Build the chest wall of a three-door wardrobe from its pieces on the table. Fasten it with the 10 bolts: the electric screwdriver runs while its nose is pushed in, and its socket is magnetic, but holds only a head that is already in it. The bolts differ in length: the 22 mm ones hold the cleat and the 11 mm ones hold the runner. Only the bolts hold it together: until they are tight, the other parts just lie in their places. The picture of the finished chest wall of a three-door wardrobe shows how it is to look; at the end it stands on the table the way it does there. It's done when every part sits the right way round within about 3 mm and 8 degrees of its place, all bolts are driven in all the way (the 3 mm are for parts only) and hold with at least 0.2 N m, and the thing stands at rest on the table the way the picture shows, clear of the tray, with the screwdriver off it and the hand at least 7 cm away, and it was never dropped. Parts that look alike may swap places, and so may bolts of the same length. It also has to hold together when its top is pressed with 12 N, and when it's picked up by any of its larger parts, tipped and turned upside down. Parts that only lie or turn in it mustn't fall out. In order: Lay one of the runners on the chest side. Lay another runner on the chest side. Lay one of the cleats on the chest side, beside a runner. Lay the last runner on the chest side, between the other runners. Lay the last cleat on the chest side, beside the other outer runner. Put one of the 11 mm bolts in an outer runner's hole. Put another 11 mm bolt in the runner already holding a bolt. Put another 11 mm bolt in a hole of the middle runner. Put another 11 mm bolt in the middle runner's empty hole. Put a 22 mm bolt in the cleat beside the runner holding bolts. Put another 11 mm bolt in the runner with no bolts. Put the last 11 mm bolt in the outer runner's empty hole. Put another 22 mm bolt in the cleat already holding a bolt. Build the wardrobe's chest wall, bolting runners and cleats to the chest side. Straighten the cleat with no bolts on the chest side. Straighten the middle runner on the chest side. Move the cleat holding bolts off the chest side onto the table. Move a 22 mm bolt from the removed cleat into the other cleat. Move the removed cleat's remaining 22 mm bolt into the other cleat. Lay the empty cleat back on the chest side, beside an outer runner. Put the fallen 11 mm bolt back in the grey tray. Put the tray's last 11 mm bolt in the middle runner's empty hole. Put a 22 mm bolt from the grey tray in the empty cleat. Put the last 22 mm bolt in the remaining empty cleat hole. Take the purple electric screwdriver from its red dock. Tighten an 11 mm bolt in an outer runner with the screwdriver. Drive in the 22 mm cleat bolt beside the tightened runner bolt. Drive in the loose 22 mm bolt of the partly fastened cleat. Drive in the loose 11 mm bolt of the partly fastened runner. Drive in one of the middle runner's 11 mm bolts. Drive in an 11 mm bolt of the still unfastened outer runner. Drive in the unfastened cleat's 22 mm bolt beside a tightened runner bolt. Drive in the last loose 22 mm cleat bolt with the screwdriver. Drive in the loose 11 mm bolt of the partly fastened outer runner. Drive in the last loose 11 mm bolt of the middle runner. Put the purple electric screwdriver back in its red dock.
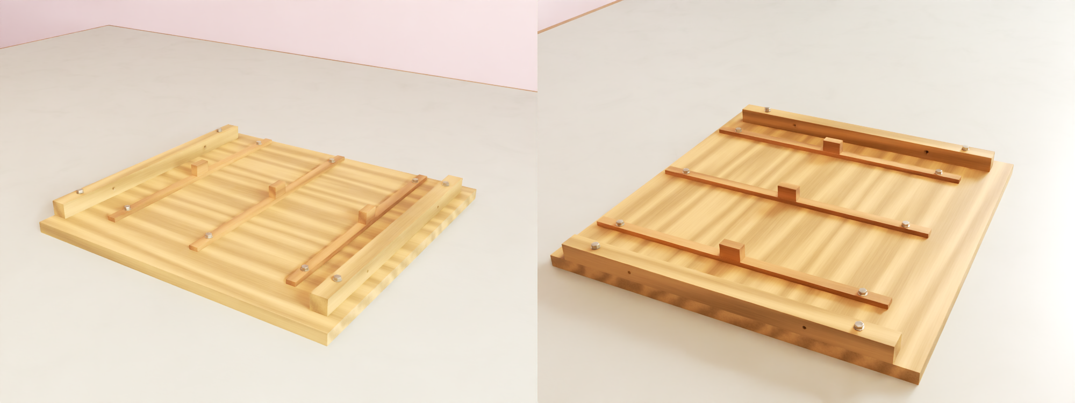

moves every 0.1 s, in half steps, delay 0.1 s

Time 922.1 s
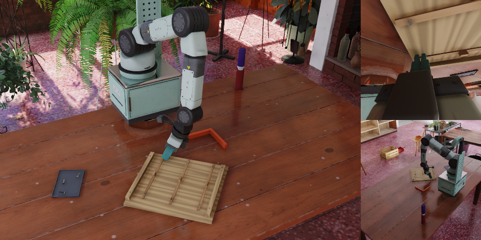C532 R488760591461592511473500404006e509627606

hold
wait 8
R500502500
hold
R500504500
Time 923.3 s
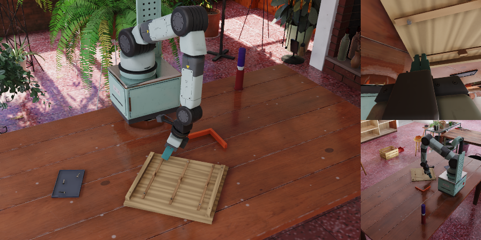C532 R488760591462592511473500404006e509626605

hold
R500502500
R500502500
R500504500
